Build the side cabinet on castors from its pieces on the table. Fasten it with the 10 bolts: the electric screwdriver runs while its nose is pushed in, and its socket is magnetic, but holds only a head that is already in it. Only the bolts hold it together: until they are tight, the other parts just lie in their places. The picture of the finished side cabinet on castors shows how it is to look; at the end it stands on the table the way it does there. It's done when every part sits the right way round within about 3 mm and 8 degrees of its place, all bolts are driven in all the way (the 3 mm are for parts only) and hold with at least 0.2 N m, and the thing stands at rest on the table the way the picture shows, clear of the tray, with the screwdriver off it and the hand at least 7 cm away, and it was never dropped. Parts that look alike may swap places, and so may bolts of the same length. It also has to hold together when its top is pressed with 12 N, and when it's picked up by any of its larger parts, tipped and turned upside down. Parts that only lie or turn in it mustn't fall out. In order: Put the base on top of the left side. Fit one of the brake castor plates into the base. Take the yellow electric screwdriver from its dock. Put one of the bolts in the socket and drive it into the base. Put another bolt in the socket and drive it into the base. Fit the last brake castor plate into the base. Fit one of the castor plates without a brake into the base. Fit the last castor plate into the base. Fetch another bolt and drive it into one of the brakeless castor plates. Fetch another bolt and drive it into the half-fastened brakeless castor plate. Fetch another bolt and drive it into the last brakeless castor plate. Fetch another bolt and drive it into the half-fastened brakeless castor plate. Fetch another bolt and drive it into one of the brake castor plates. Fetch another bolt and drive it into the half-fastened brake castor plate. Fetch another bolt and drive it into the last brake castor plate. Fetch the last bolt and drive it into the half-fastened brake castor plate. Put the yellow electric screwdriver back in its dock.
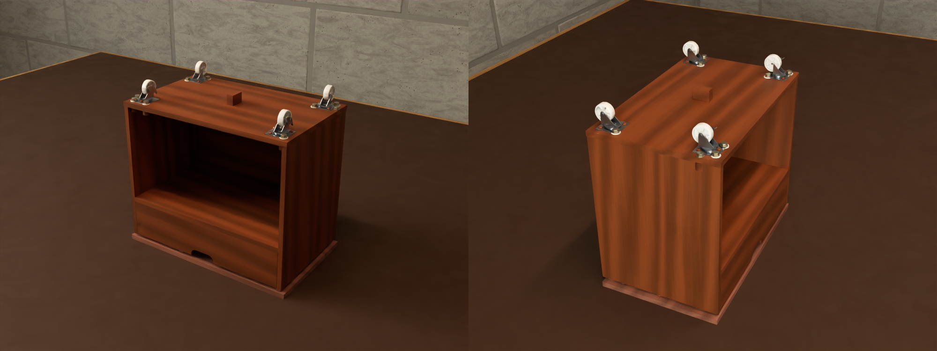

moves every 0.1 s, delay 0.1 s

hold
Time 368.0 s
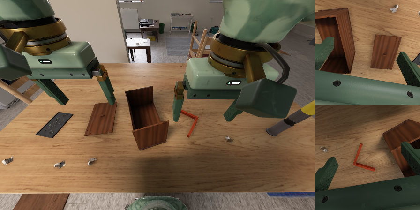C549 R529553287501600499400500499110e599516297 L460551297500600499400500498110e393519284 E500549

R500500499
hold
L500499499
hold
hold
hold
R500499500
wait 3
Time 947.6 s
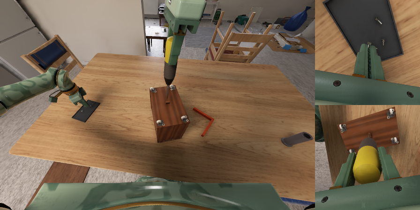C554 R512543323490599497486501599037e584504301 L396633344507600502449502586002e381556275 E500554

L529490492505526489500
L528489492505526489500
L528489493506526490500
L528489494507526490500
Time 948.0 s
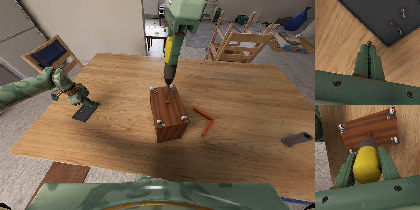C554 R512543323490599497486501599037e585504301 L407629342521598503480501598002e379556272 E500554

L528489493508526490500
L528489493510525490500
L529488494511525489500
L529488494511524490500
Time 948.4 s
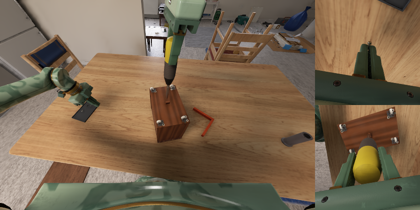C554 R512543323490599497486501599037e585504301 L418625340535593504517489598002e378556270 E500554

L529488494512524490500
L527489494513523490500
L526488495514523490500
L526488495515522490500
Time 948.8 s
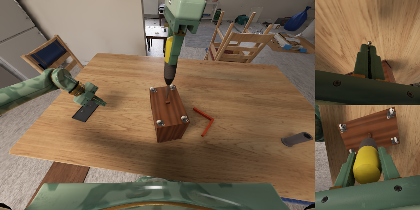C554 R512543323490599497486501599037e584504301 L430620338550587505546468583002e378557269 E500554

L528488495516522490500
L528488494517521490500
L528488493518521490500
L527488493518520491500
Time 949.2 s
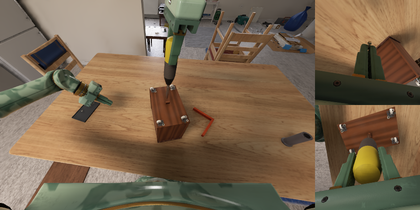C554 R512543323490599497486501599037e584504301 L442615337563578506563445555002e378559268 E500554

L527488494519519491500
L528489494520518490500
L527489493521517490500
L527488493521517490500
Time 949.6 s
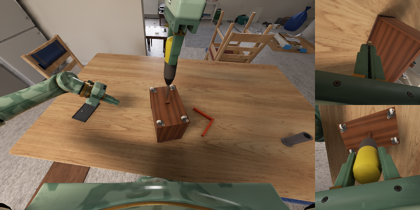C554 R512543323490599497486501599037e584504301 L454611335574567507565426519002e379562268 E500554

L527487494522516491500
L527488494523515491500
L527489493523514490500
L527488492524513490500
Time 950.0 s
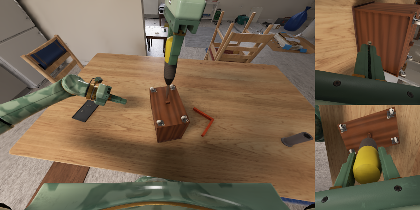C554 R512543323490599497486501599037e584504301 L465606332584554508555419479002e380566267 E500554

L527488493524512491500e506511500
L528487493524511491500
L527487494525511491500
L526487493526510491500
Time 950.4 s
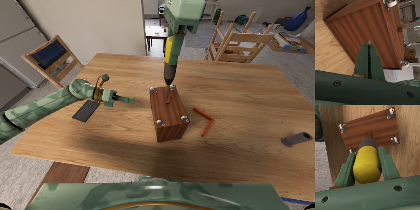C554 R512543323490599497486501599037e584504301 L477601330591540508538427444002e383572267 E500554

L525486493526508490500
L525487492526507490500
L526487492526507491500
L526487493527506491500
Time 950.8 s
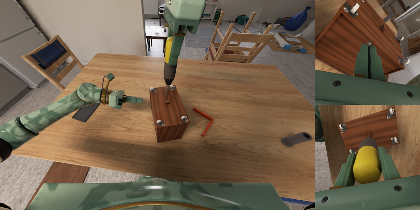C554 R512543323490599497486501599037e585504301 L488595327596525509520450416002e387579267 E500554

L526488493527504491500
L526489493526504491500
L526491493524504492500
L527498496517503494500
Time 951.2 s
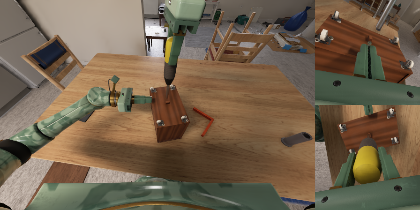C554 R512543323490599497486501599037e585504301 L500590324599508507508488401002e397590267 E500554

L527506498510501496500
L521508499
L513507500
L506506500
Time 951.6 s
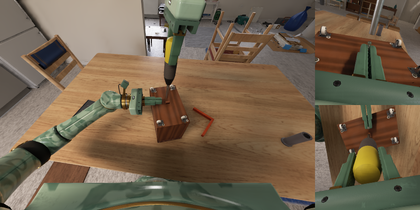C554 R512543323490599497486501599037e584504301 L509591323600502506506501400002e403595268 E500554

L502506500
hold
hold
hold
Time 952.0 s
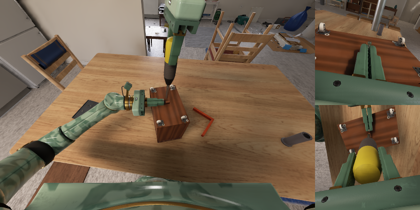C554 R512543323490599497486501599037e585504301 L510594324600502507507501400002e405596268 E500554

hold
hold
hold
hold
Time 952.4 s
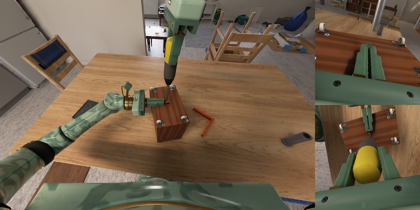C554 R512543323490599497486501599037e584504301 L510594324600502507507501400002e405596268 E500554

hold
hold
hold
hold
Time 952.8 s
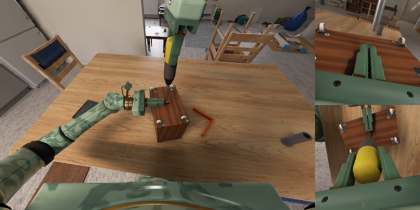C554 R512543323490599497486501599037e584504301 L510594324600502507507501400002e405596268 E500554

hold
hold
hold
hold
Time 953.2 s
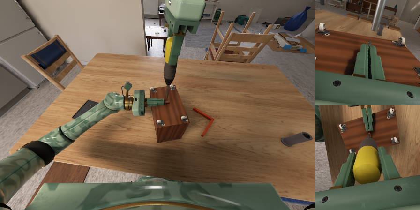C554 R512543323490599497486501599037e584504301 L510594324600502507507501400002e405596268 E500554

hold
hold
hold
hold
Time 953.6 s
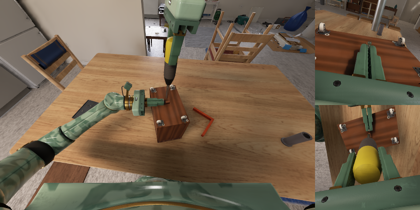C554 R512543323490599497486501599037e584504301 L510594324600502507507501400002e405596268 E500554

hold
hold
hold
hold
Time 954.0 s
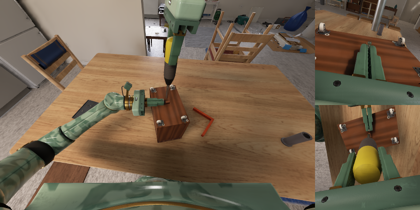C554 R512543323490599497486501599037e584504301 L510594324600502507507501400002e405596268 E500554

hold
hold
hold
hold
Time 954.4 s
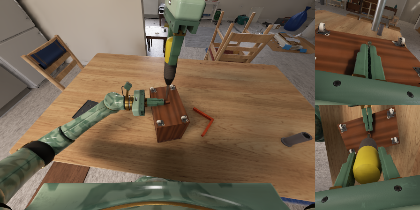C554 R512543323490599497486501599037e584504301 L510594324600502507507501400002e405596268 E500554

hold
hold
hold
hold
